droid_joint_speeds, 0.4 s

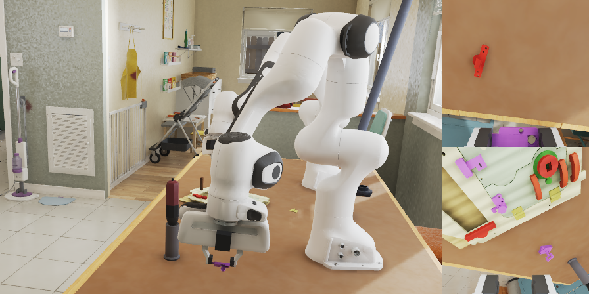R joints 45 12 -4 135 44 23 -39, 470 4 164, 3 38 -93, -67 69 27, 29. L joints -81 7 26 147 -3 24 -136, 335 731 133, 5 2 -100, -99 -11 -6, 40. Camera 208 1623 590, 15 -96 -22, -99 -16 4

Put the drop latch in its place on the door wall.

[-0.24, -0.31, 0.08, 0.01, 1.12, 0.33, -0.15, 0.64, 0.24, 0.06, 0.08, -0.54, 0.29, 0.74, 0.82, 0.63]
